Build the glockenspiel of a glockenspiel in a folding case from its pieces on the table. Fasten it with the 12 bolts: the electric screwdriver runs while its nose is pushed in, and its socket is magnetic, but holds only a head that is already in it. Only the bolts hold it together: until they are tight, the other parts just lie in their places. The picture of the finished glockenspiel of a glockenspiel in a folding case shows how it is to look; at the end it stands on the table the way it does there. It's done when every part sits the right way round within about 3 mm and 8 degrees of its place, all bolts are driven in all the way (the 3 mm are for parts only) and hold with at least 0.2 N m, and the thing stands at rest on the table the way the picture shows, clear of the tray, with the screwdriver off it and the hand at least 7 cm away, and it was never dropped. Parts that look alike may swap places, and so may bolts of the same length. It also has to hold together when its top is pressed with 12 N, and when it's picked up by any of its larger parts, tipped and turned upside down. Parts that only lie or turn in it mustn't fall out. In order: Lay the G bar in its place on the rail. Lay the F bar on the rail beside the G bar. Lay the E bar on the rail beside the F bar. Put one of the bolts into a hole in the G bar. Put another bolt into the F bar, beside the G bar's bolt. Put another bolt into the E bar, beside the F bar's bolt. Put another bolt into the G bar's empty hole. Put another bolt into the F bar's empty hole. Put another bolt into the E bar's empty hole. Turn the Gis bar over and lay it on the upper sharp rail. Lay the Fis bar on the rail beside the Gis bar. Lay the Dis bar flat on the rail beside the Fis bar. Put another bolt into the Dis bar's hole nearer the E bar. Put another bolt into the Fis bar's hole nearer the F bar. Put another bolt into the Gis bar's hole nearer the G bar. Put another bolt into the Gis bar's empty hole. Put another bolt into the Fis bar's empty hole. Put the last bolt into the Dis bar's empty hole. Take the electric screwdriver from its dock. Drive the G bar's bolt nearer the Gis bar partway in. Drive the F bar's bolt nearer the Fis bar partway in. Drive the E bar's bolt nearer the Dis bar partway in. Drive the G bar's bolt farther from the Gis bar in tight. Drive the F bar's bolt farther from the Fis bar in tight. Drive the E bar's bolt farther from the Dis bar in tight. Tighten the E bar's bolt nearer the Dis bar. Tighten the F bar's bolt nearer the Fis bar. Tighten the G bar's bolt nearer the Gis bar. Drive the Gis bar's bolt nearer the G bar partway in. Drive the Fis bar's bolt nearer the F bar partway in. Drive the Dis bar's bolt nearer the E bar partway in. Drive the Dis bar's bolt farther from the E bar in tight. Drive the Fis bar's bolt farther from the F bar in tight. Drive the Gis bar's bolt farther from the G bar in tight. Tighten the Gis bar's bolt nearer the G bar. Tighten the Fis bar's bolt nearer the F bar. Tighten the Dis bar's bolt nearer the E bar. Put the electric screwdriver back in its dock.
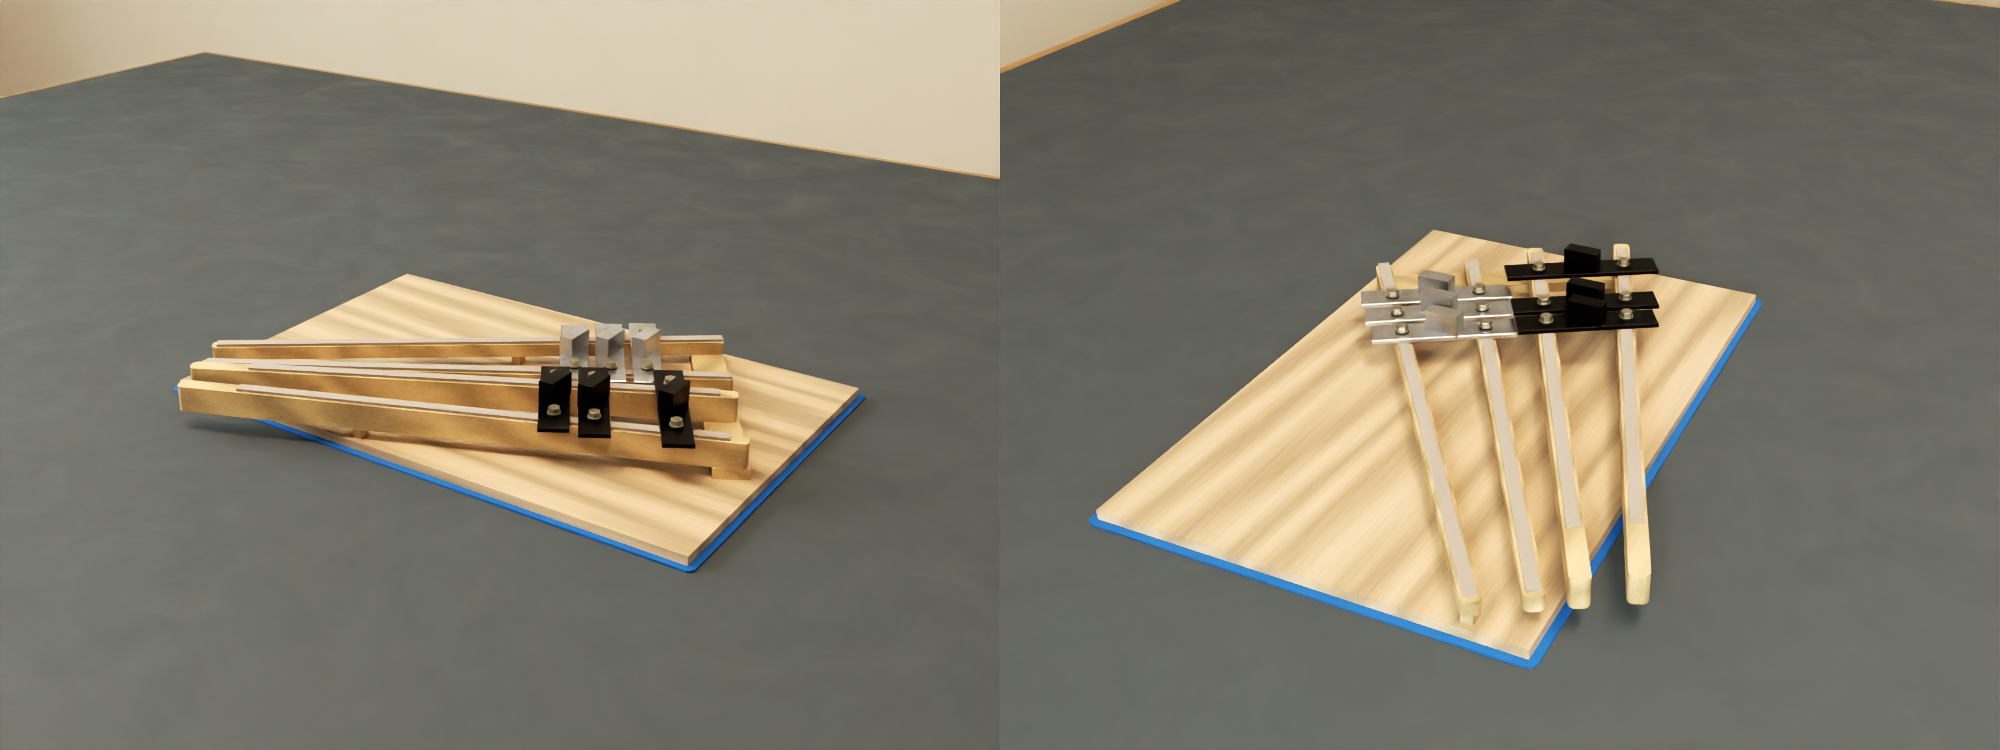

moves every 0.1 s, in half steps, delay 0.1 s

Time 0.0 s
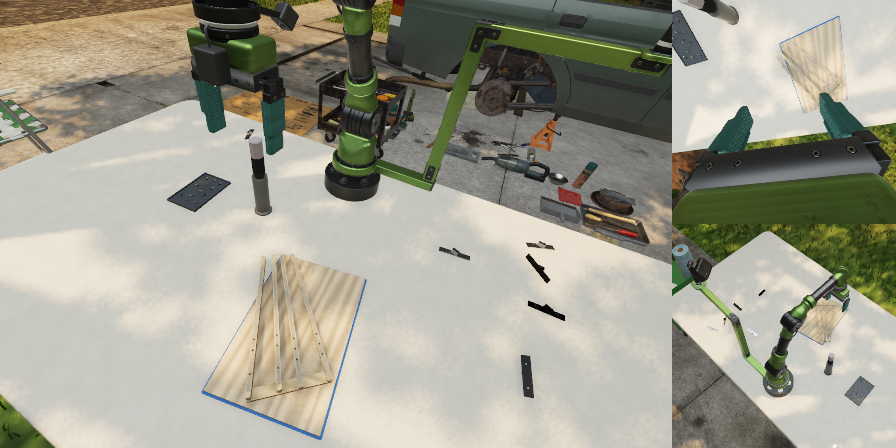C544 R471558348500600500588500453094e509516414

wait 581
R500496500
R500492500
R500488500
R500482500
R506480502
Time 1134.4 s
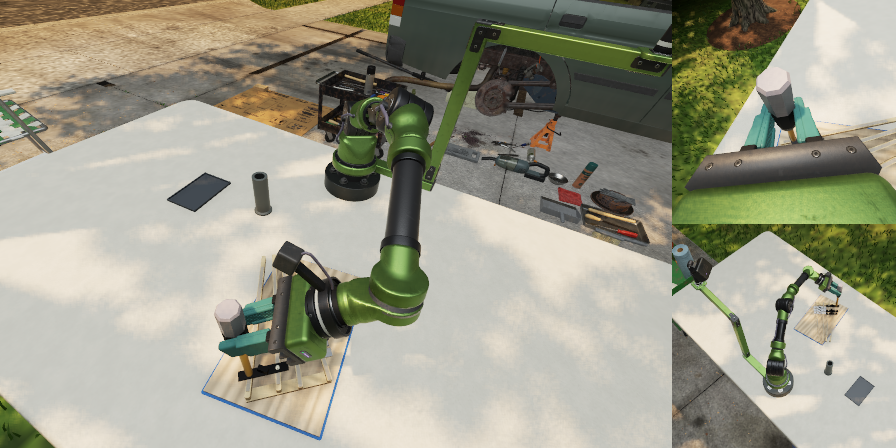C544 R471599294414551500500500600029e532554370

hold
hold
hold
hold
hold
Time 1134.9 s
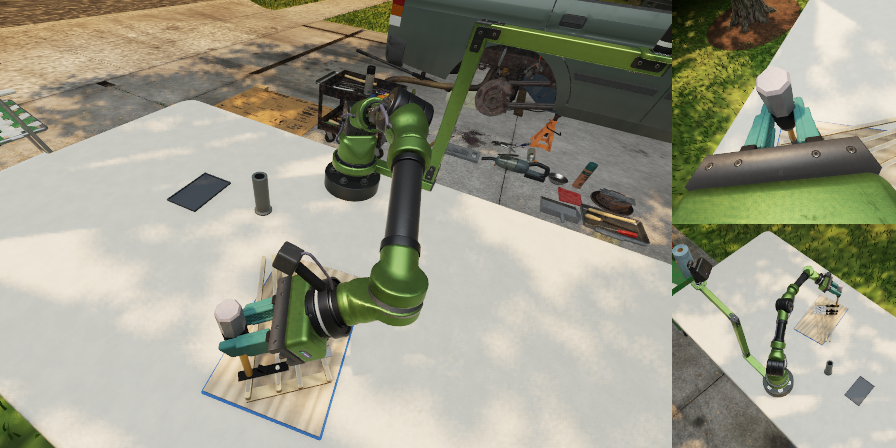C544 R471600294414551500500500600029e532554370

hold
hold
hold
hold
R500516500
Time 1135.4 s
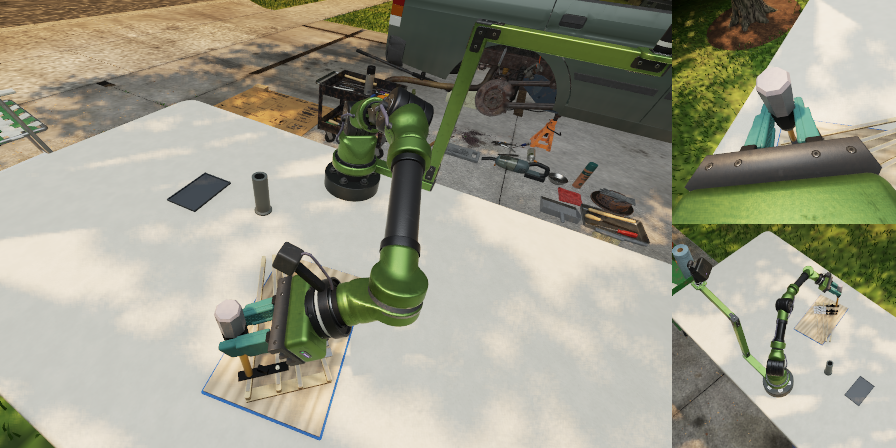C544 R471600294414551500499500600029e532554370

hold
hold
hold
hold
Re510506497
hold
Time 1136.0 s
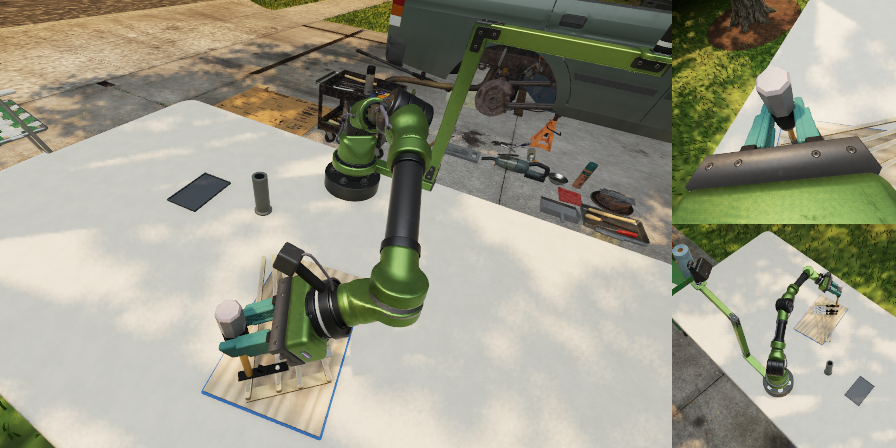C544 R471600294414551500500499600029e532555370

hold
hold
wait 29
R499512502
R499506502
R499496502
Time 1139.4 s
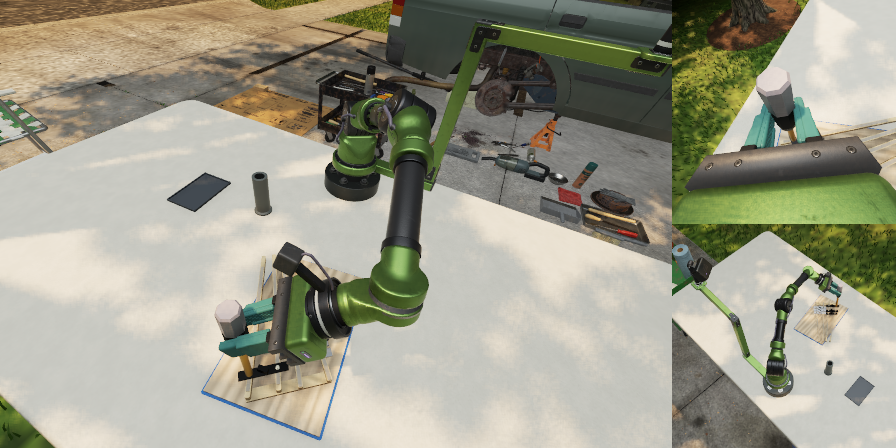C544 R471600294414551500500500600029e533555370

R499484502
R500478510503500500500
R501470521506500502500
R498482532507500501500
R498498532507500501500
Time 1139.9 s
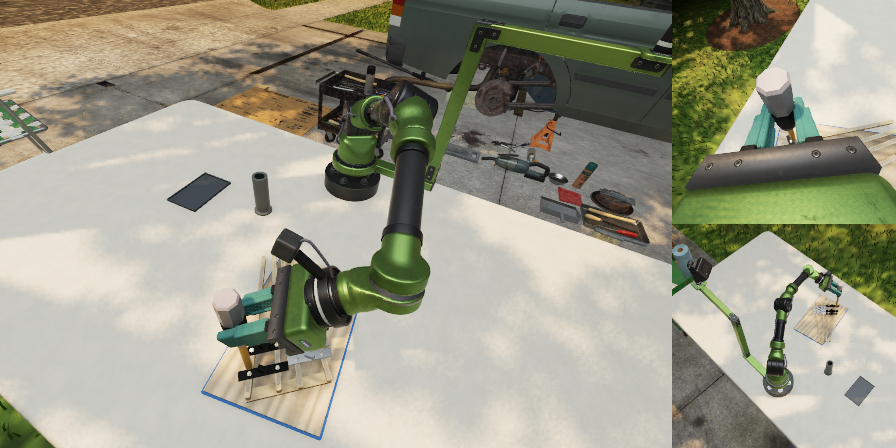C544 R471595297414551501500498600029e534551371

R497506526
R500508510504502501500
R500504500
R500502500500500500500
hold
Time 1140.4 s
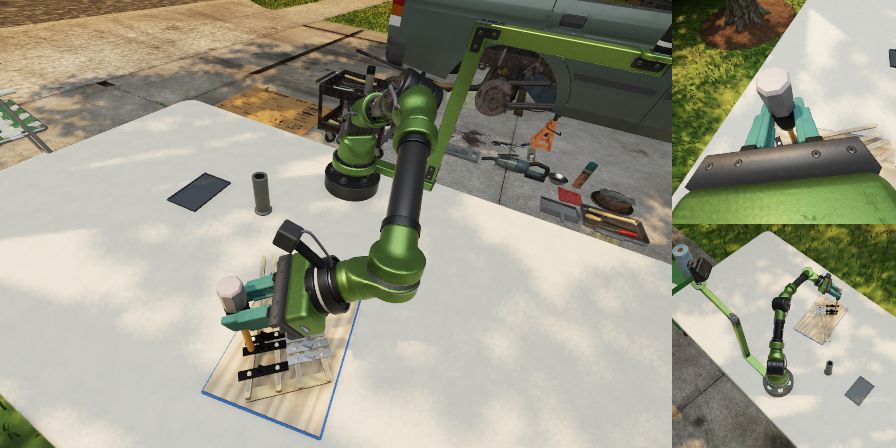C544 R471596301414550504500493600029e535548373

hold
hold
hold
hold
hold
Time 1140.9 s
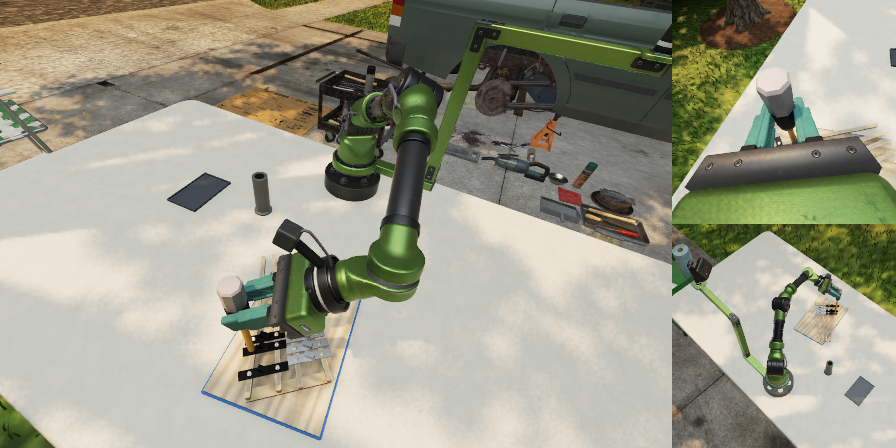C544 R471597302414551503500494600029e535548374

hold
hold
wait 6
R502500501
R502504501
R500506500
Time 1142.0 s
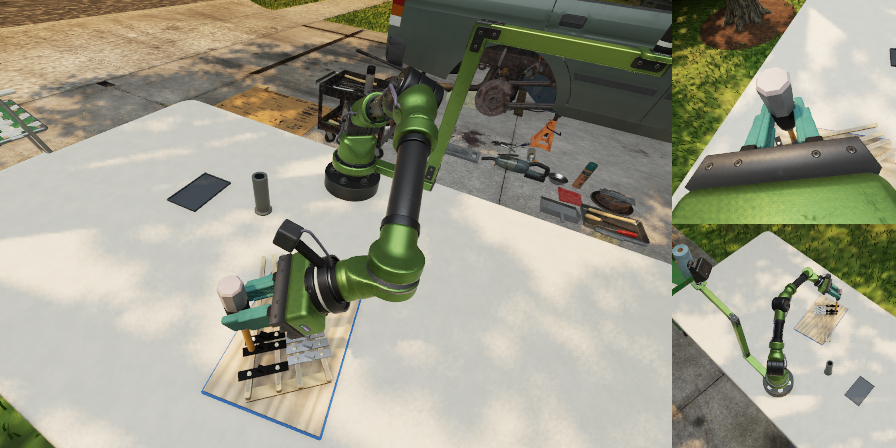C544 R471597302414551503500494600029e535548374

R500508500
R500508500
R500508500
R500512500
hold
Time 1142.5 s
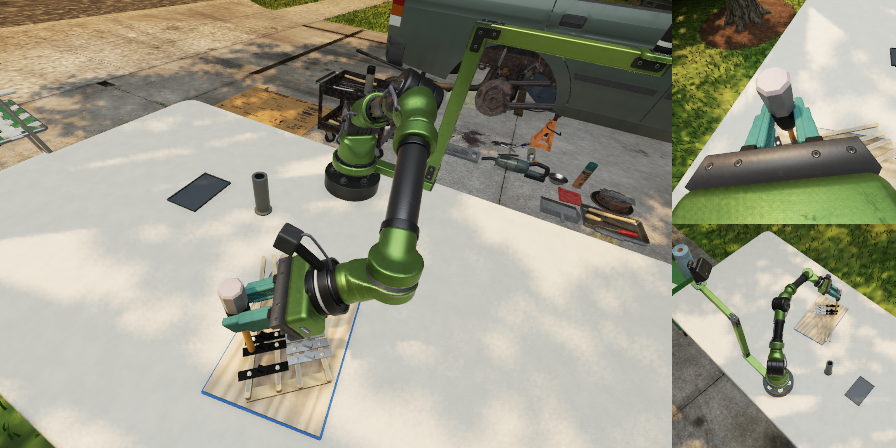C544 R471598302414550503500493600029e535548373

hold
hold
hold
hold
hold
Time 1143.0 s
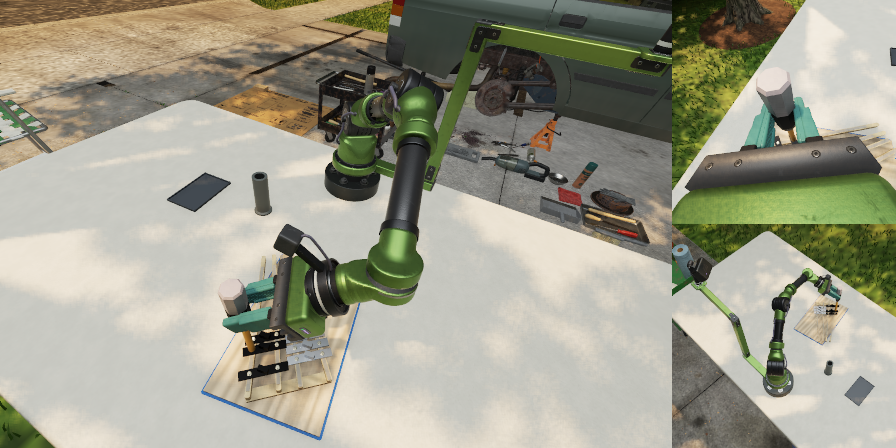C544 R471598302414550503500493600029e535548373

hold
hold
hold
hold
hold
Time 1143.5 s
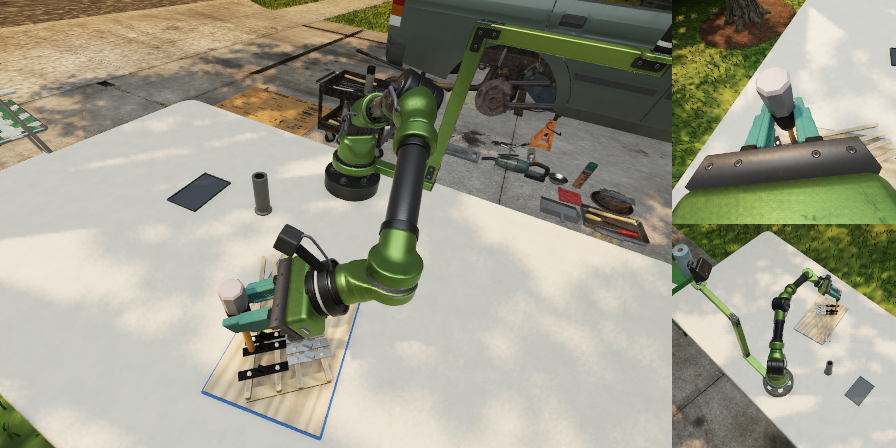C544 R471598302414550503500493600029e535548373

hold
hold
R502510501497500500500
R501512506494500501500
R499512507493500499500
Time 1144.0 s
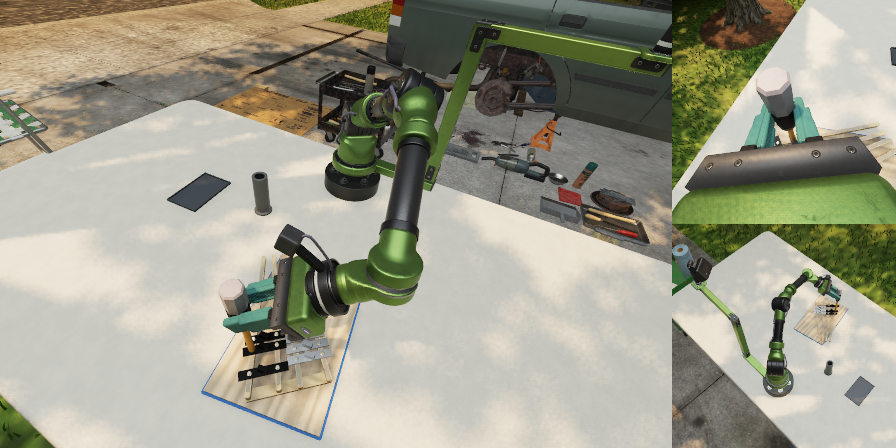C544 R471599302413550503500494600029e536548373

R498512506494500498500
R498514506494500498500
R500514510493500499500
hold
R500514503
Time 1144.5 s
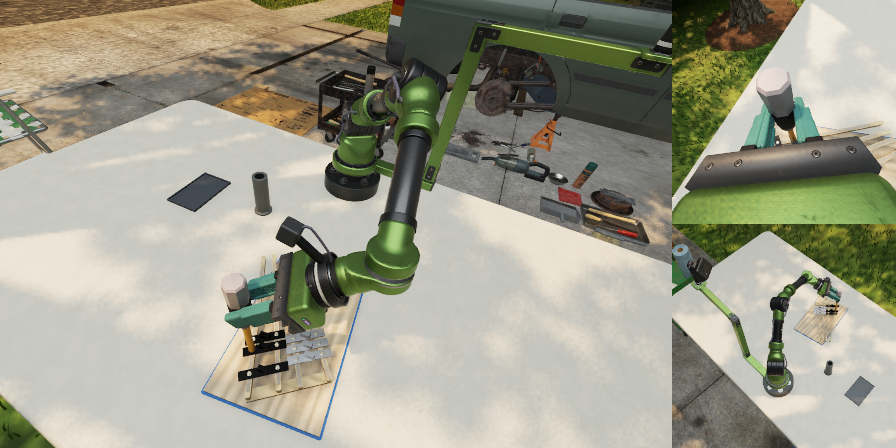C544 R471599304414550500499499600029e536545376

R499516502498502499500
hold
hold
hold
hold
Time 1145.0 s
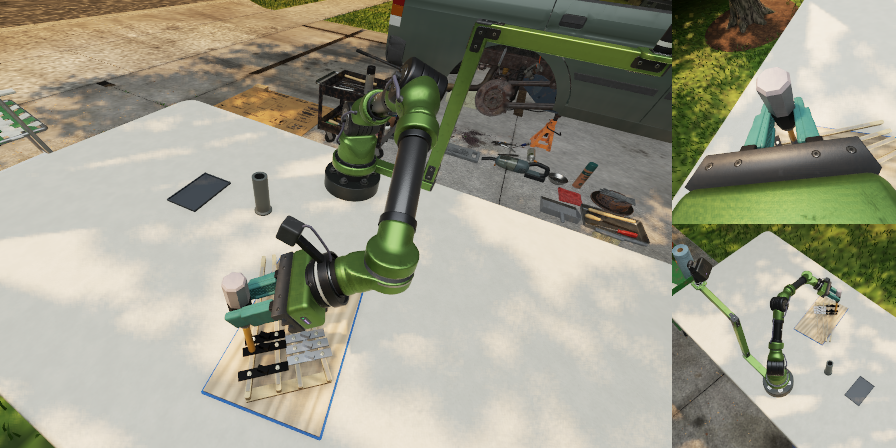C544 R471599304414551500500500600029e537545376

hold
R499516502
hold
hold
hold
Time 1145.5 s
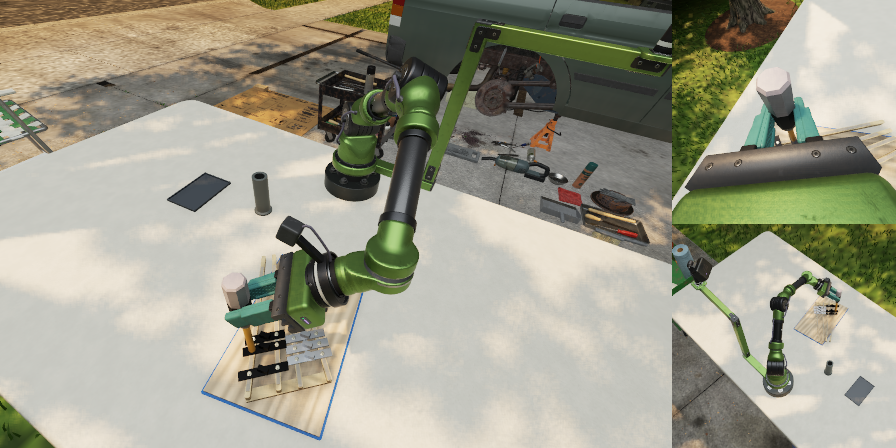C544 R471599304414551500500500600029e536545376

hold
hold
R499516502
hold
hold
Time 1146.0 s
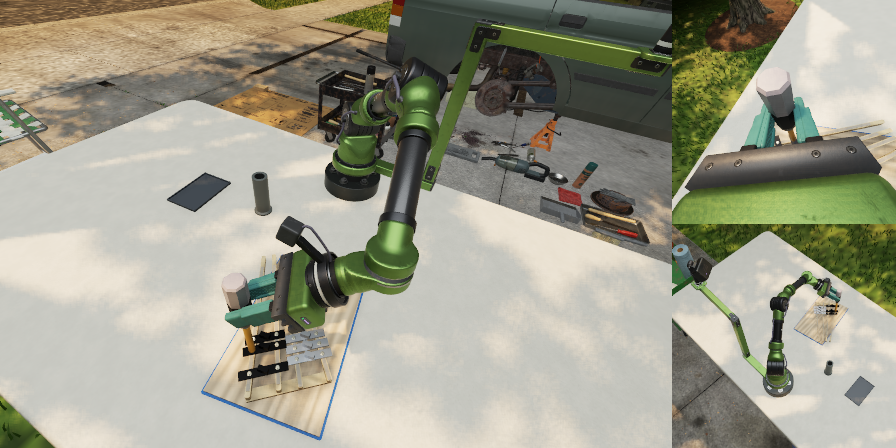C544 R471600304414551500500500600029e537545376

hold
R499516502
hold
hold
hold
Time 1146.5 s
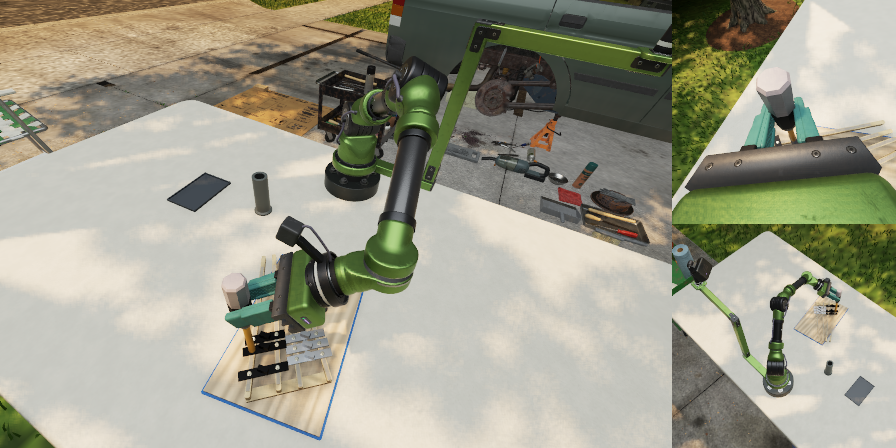C544 R471600304414551500499500600029e537545376

hold
hold
Re491502495
hold
R499516502
hold
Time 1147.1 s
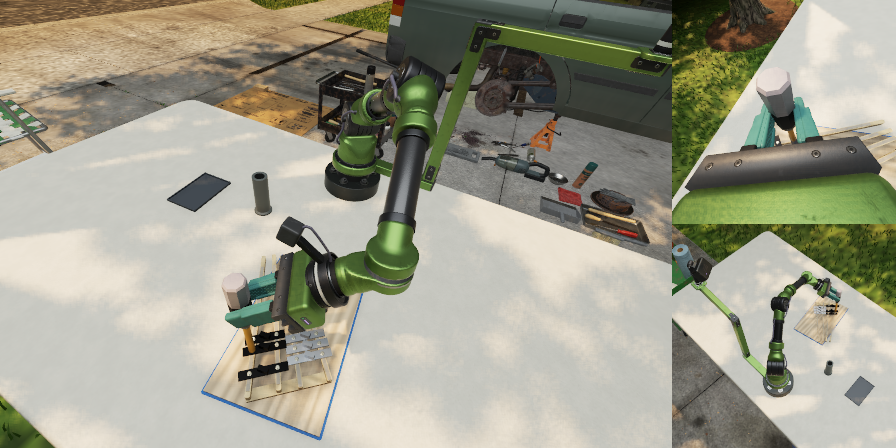C544 R471600304414550500500500600029e536544376

hold
hold
hold
hold
hold
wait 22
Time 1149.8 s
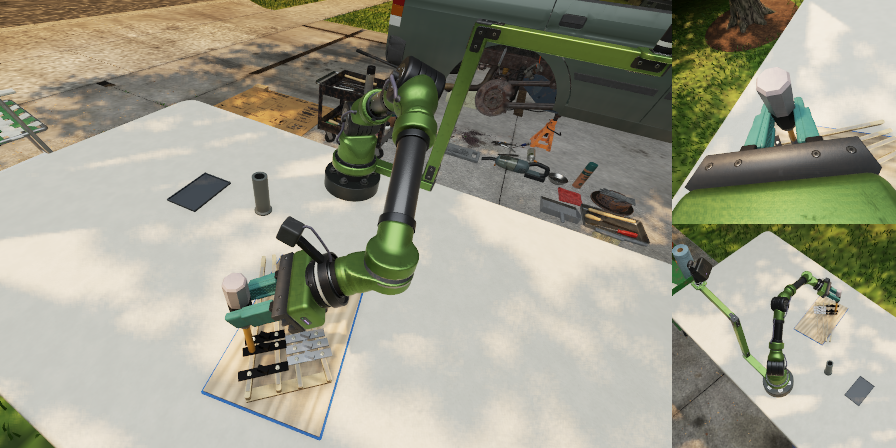C544 R471600304414550500500500600029e536544376

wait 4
R499514502
R499510502
R499502502
R499488502
R500480500503500500500
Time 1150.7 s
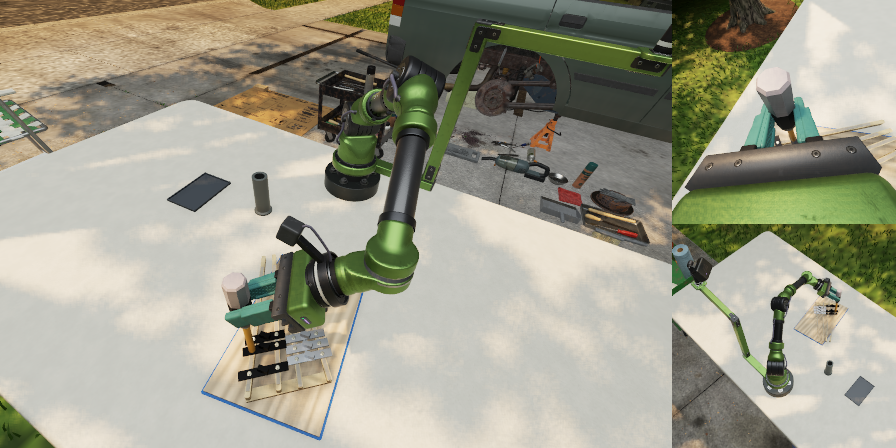C544 R471599304414551500500500600029e536544376

R502474501507500501500
R500478503512500501500
R500492503513500503500
R499504502512500501500
R500508503506500502500
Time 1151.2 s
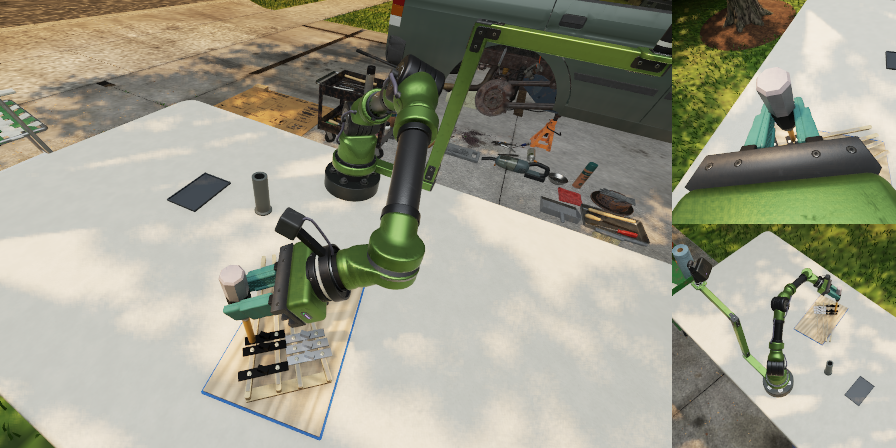C544 R471595305413550504500493600029e535544376

R502506501
hold
R500500500
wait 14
R500500500
R500504500
